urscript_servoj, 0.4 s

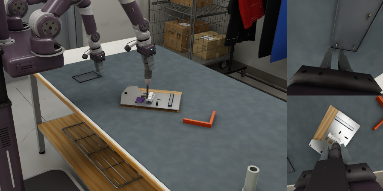R joints 4 43 21 84 -1 18 0, 554 -220 202, 24 -2 -97, -5 -100 1, 36. L joints 2 74 6 86 -3 4 3, 516 208 37, 17 1 -99, -5 100 0, 24. Torso joints 810. Base. Camera -430 -1482 845, 54 71 -45, 80 -59 2
servoj([0.0616, 0.7421, 0.3746, 1.4597, -0.0146, 0.3217, 0.0078]) # right
rq_move(157) # right
servoj([0.0425, 1.2912, 0.1010, 1.4964, -0.0504, 0.0776, 0.0594]) # left
rq_move(191) # left
set_torso([0.810])
set_base([0.000, 0.000, 0.0000])

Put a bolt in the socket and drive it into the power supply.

servoj([0.0630, 0.7420, 0.3855, 1.4682, -0.0245, 0.2917, 0.0155]) # right
rq_move(184) # right
servoj([0.0421, 1.2913, 0.1001, 1.4955, -0.0480, 0.0797, 0.0574]) # left
